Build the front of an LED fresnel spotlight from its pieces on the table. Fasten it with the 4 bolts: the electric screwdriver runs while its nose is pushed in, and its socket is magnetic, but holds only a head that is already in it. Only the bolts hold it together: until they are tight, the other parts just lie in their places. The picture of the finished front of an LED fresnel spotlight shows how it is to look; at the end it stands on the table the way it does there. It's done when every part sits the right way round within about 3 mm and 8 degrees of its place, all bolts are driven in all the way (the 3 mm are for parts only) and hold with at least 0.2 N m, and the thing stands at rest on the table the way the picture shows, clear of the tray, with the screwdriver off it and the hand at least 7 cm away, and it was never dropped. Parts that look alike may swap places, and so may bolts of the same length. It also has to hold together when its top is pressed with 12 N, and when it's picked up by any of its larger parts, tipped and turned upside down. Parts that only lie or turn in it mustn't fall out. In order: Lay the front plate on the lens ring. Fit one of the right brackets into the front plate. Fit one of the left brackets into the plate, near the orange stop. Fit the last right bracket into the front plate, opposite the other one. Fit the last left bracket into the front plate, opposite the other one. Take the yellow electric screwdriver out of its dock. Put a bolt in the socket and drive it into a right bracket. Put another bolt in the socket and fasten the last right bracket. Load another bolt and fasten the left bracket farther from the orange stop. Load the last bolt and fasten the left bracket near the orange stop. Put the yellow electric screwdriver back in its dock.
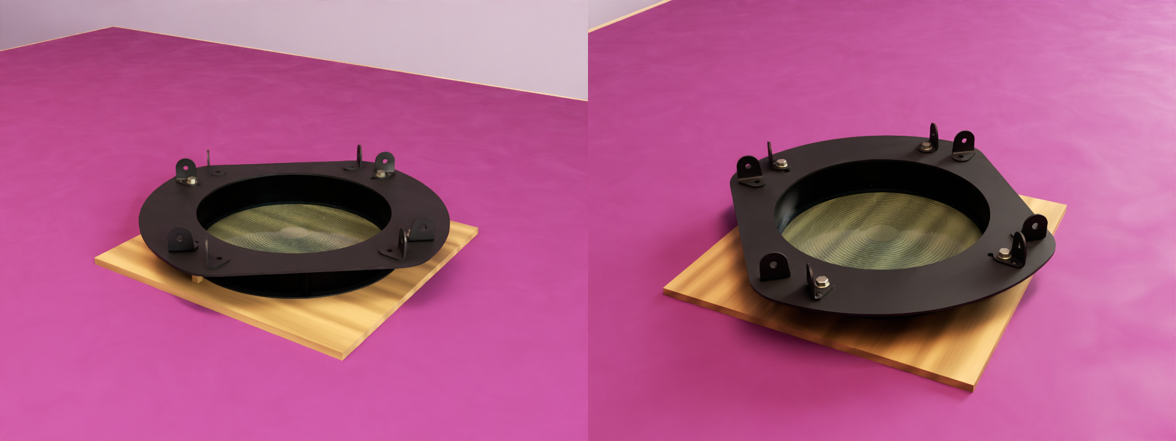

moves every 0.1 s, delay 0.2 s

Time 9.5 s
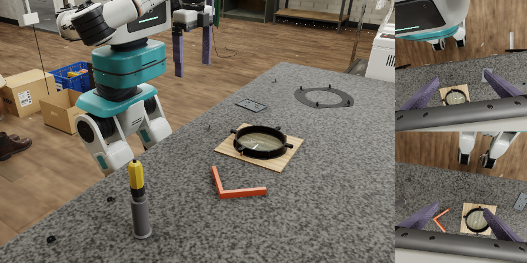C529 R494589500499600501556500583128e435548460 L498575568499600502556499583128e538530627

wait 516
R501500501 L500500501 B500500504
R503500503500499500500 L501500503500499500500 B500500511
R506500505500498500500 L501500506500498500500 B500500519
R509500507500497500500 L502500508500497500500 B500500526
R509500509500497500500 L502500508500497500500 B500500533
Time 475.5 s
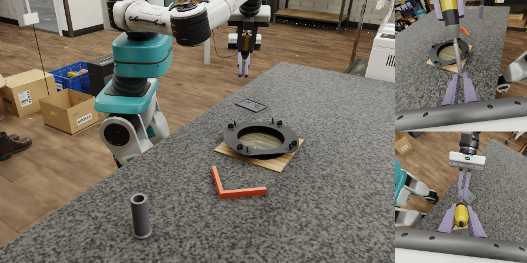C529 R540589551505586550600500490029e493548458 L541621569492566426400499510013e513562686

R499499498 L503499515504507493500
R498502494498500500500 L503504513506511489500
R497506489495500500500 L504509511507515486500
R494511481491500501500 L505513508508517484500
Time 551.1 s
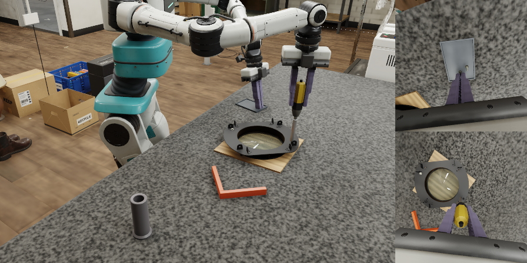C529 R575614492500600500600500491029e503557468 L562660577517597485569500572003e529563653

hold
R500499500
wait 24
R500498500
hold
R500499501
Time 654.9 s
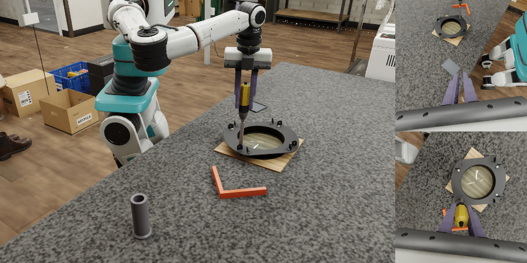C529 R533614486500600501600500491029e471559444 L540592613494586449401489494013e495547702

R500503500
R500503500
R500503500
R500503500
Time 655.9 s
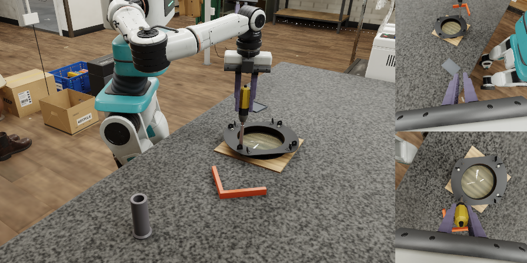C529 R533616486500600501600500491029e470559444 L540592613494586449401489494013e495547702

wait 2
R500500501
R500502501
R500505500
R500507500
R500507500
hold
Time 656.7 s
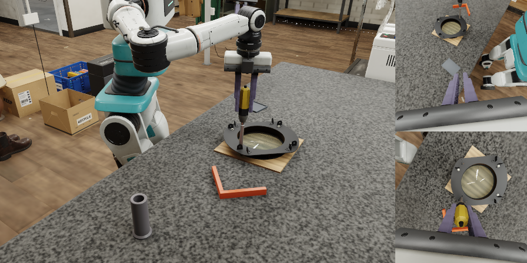C529 R533617486500600501600500491029e470560444 L540592613494586449401489494013e495547702

R500506500
R500507500
hold
R500507500
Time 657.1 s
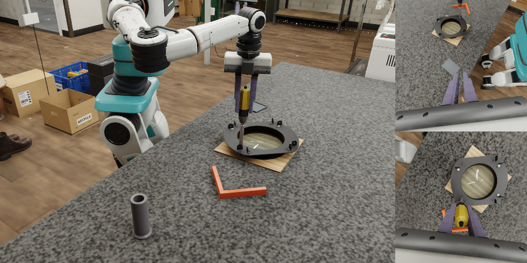C529 R533617486500600501600500491029e471560444 L540592613494586449401489494013e495547702

hold
R500507500
R500508500
hold
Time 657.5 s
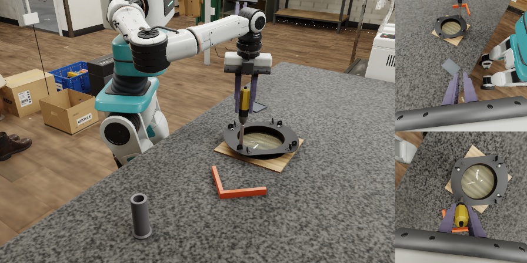C529 R533617486500600501600501491029e471560444 L540592613494586449401489494013e495547702

R500507500
hold
hold
R500507500
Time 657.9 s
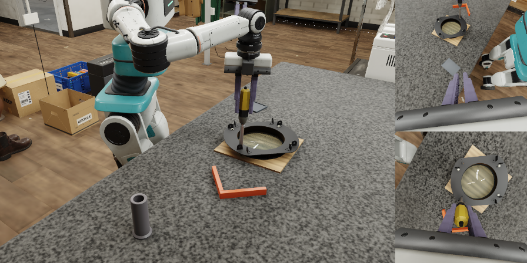C529 R533618486499600501600501491029e471560445 L540592613494586449401489494013e495547702

hold
R500507500
R500508500
hold
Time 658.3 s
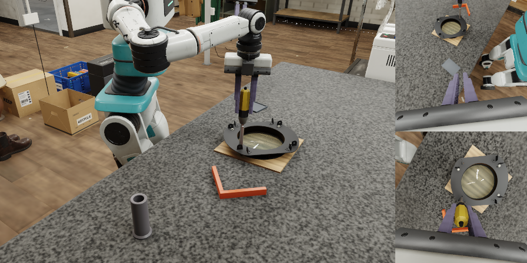C529 R533618486499600501600501491029e471560445 L540592613494586449401489494013e495547702

hold
hold
hold
hold
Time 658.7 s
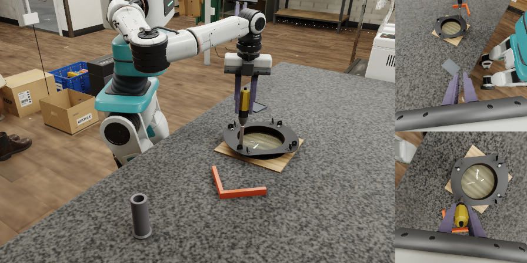C529 R533618486499600501600501491029e471560445 L540592613494586449401489494013e495547702

R500508500
hold
hold
hold
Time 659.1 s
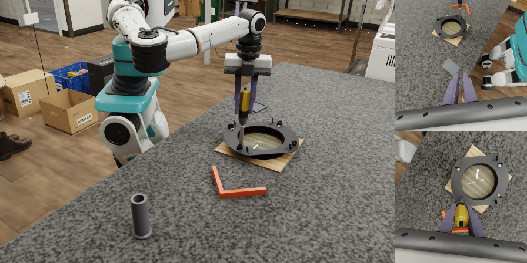C529 R533618486500600501600501491029e471560445 L540592613494586449401489494013e495547702

hold
R500508500
hold
hold
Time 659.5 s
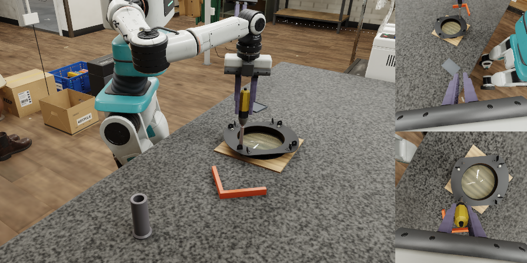C529 R533618486500600501600500492029e470560444 L540592613494586449401489494013e495547702

hold
hold
hold
Re498525504
hold
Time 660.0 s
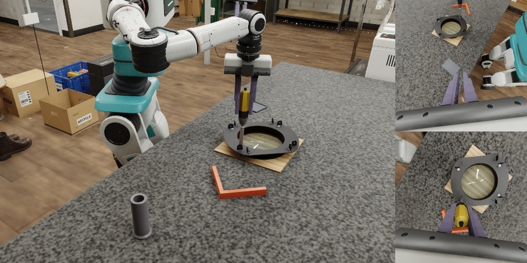C529 R533618486500600501600501491029e470560445 L540592613494586449401489494013e495547702

R500507500
R500506500
R500503500
R500499500
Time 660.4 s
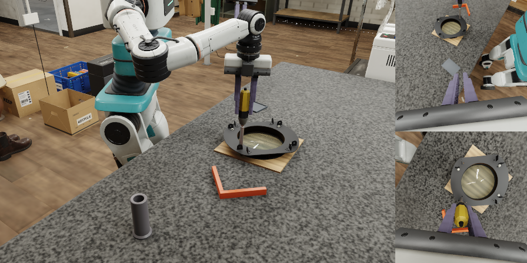C529 R533618486500600501600500491029e471566446 L540592613494586449401489494013e495547702

R500493500
R499486500
R499478500
R500476500
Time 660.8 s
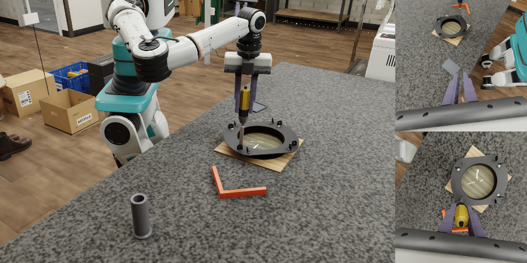C529 R533615486500600501600500491029e471565446 L540592613494586449401489494013e495547702

R500480501
R500485501
R499491500e500493499
hold
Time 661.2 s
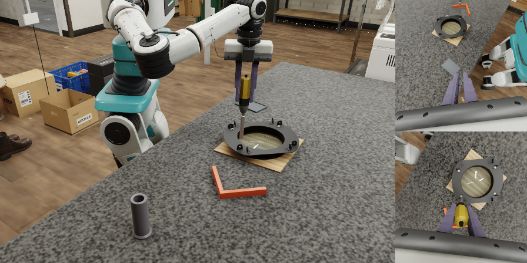C529 R533607486500600501600500491029e473563446 L540592613494586449401489494013e495547702

R500499500
hold
hold
hold
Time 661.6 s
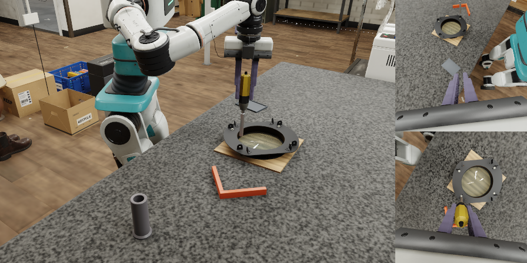C529 R533606486500600501600500491029e472562446 L540592613494586449401489494013e495547702

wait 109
R499499499 L500500499 B500500496
R496499496500501500500 L501500495500501500500 B500500485
R489499489500503500500 L504500488500503500500 B500500470
R483499483500505499500 L506500481500505500500 B500500455
R479500482500506500500 L505500478500506500500 B500500444
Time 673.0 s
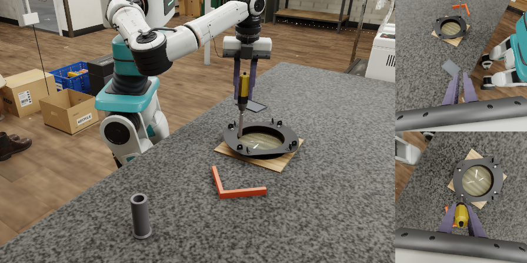C529 R529606482500600501599500487029e464561443 L541592609492586449401489498013e503547698

R479500484500506500500 L503499479500506500500 B500500436
R482499489500505500500 L502499483500505499500 B500500430
R486499492500504501500 L500500487500503499500 B500500428
R492499496 L499500492 B500500430
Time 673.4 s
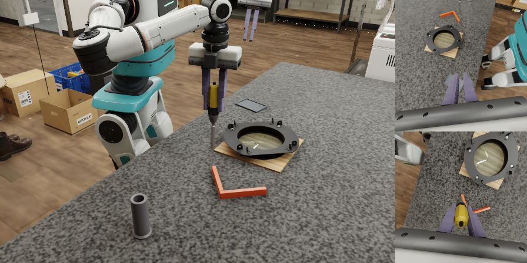C529 R501606461501600501592499462029e425557439 L546592581478586453404489524013e531546675

L500500498500500500500 B500500435
R504499502500499500500 L501500505500499500500 B500500443
R511499504500497500500 L502500510500498500500 B500500453
R518499505500496500500 L504500515499496500500 B500500466
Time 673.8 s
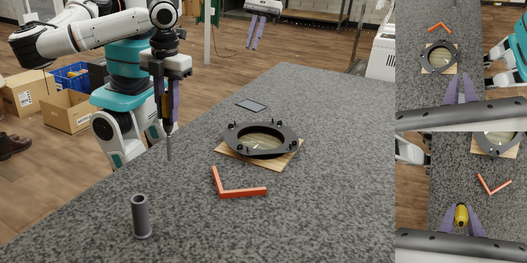C529 R473606450500600501581500442029e397557444 L544592555469586460412489545013e549546653

R523499506500495500500 L505500520499495500500 B500500481
R526499508500494500500 L505500523500494500500
R526499508499494500500 L505500522500494500500
R519499505499496500500 L503500516500496500500
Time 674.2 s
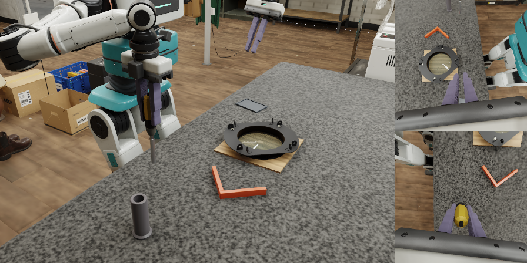C529 R469606449501600501580500440029e398560445 L543592553468586460413490548013e550547654

R510499503 L501500508500498500500
R504499501 L500500503
R501499500
R500499500500499500500
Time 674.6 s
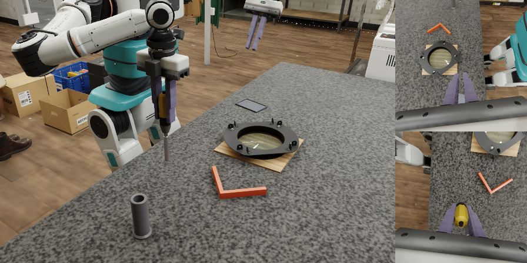C529 R477606451500600501583500444029e405562444 L544592559470586458410490543013e548547659

hold
hold
hold
hold
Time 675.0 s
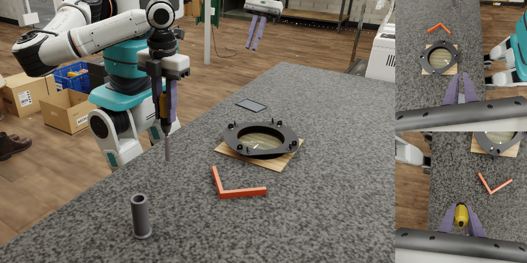C529 R477606451501600501583500445029e405562444 L544592559470586458410490543013e548547659

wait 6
R500499499
R499497496500499500500
R497496491500498500500e495493499
R495495484500497500500
R494493477500496500500
R492491471500495500500
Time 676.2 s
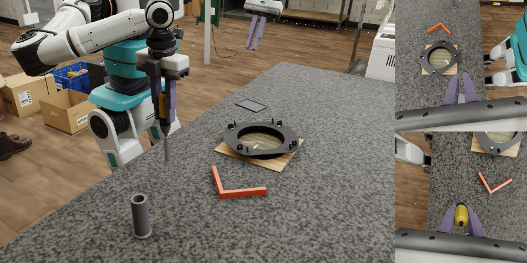C529 R476605448500600501584500446029e403560444 L544592559470586458410490543013e548548659

R490489466499494500500e492491501
R490488463499493500500
R490488462499493500500
R490490462499493500500
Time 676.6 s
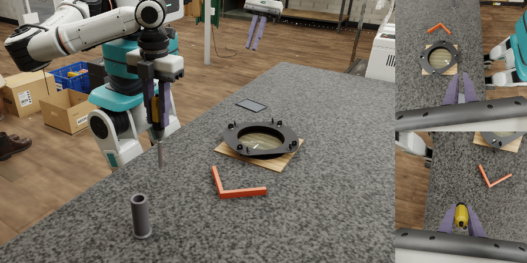C529 R472601435501600501589500454029e401557444 L544592559470586458410490543013e548546659

R491490463499493500500
R491491464499493500500
R491491465499493500500
R492492468499494500500
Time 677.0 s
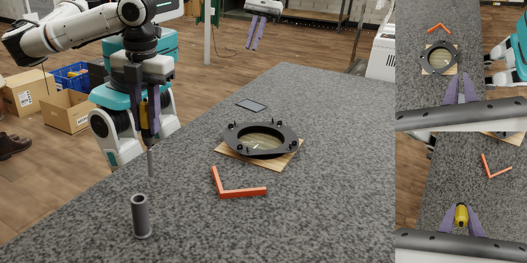C529 R468597418501600501593500463029e402555444 L544592559470586458410490543013e548547659

R493493474499495500500
R495495482
R497496489499498500500
R499497495
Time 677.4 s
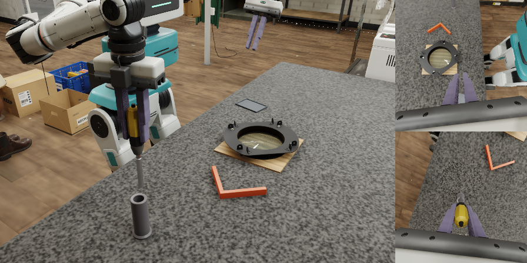C529 R465594406501600501596500471029e405553444 L544592559470586458410490543013e548546659

R500498498500500500500
R500499500
hold
hold
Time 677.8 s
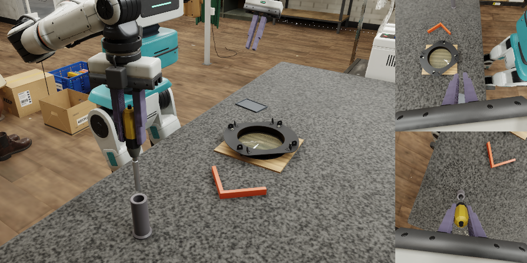C529 R464594403501600501596500472029e405553443 L544592559470586458410490543013e548546659

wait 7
R500500500
R500501500
R500505500
R500508500
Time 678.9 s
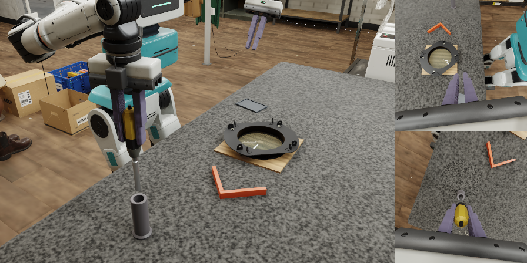C529 R464594404501600501596500472029e405553443 L544592559470586458410490543013e548547659

R500512500
R500515500
R500517500501500500500
R499518501
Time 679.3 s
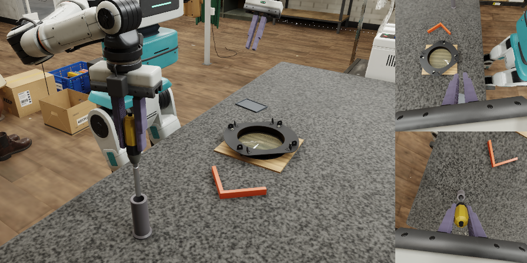C529 R464599403501600501596500472029e404555444 L544592559470586458410490543013e548547659

R500521501
R500525500
R500527499
R500527499
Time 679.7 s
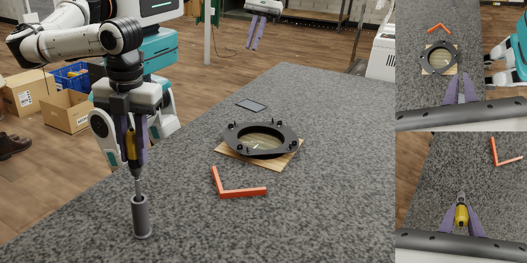C529 R464609404500600502596500472029e402558444 L544592559470586458410490543013e548547659

R501524500
R501519501
R500514501
R500511500
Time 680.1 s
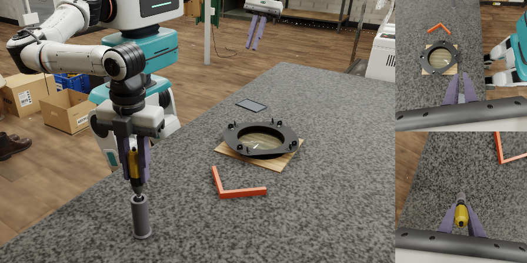C529 R465620403501600502596500472029e402561445 L544592559470586458410490543013e548547659

R500508500
R500507501
R500505500
R501503500
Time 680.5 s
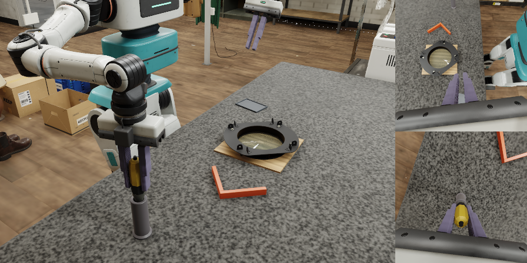C529 R464625403500600501596500472029e401562445 L544592559470586458410490543013e548546659

hold
hold
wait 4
R502501501500500500519
hold
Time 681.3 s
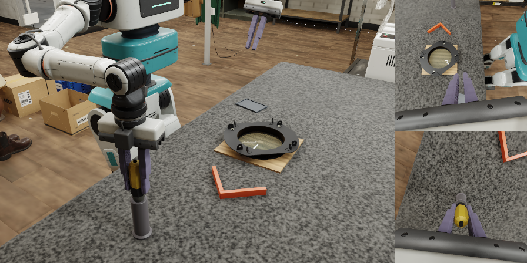C529 R464625403500600501596500472029e402562445 L544592559470586458410490543013e548547659

hold
hold
hold
hold
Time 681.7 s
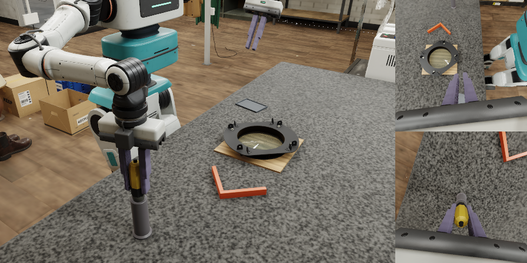C529 R465626403500600501596500472046e402562445 L544592559470586458410490543013e548547659

R499500500500500500512
R499498500
R500495500
R500489500
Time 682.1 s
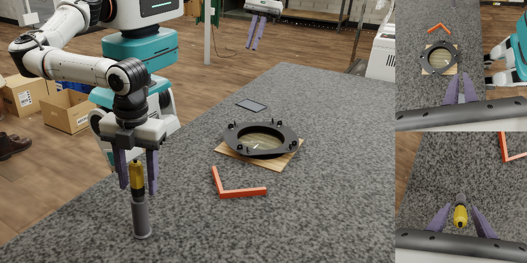C529 R465625404500600501596500472060e402562445 L544592559470586458410490543013e548547659

R499483501
R499476501
R500470500
R501465500
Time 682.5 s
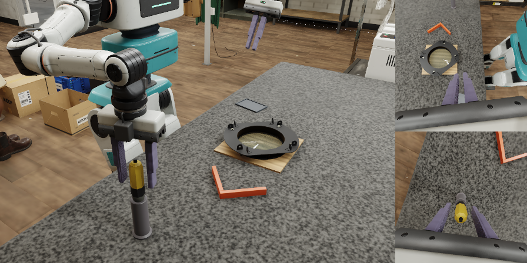C529 R464618404500600501596500472060e402560445 L544592559470586458410490543013e548547659

R500464501
R500467501
R500471501
R500479500
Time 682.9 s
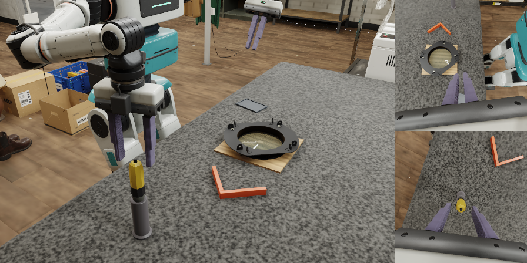C529 R465603404500600501596500472060e403556444 L544592559470586458410490543013e548546659

R500487499
R500494499
R500498500
hold
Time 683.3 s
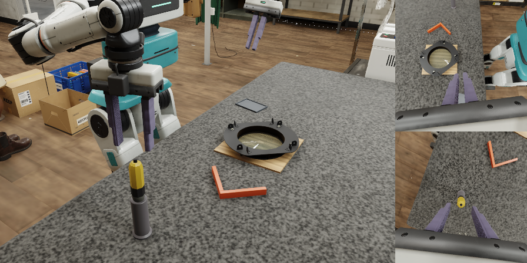C529 R465597404500600501596500472060e405554444 L544592559470586458410490543013e548547659

hold
hold
hold
hold
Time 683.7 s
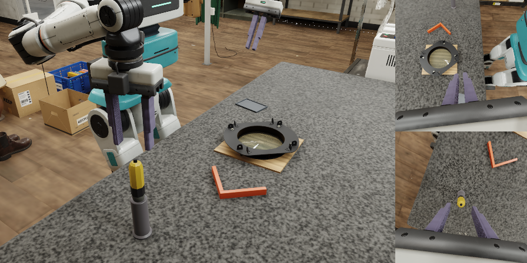C529 R465597404500600501596500472060e405554444 L544592559470586458410490543013e548546659

hold
hold
hold
hold
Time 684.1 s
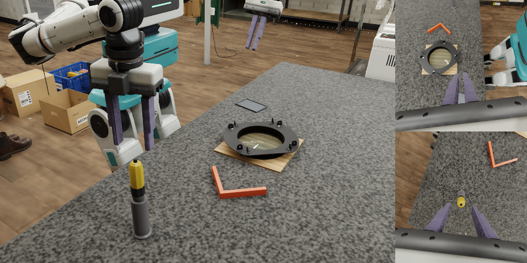C529 R465597404500600501596500472060e405554444 L544592559470586458410490543013e548547659

done
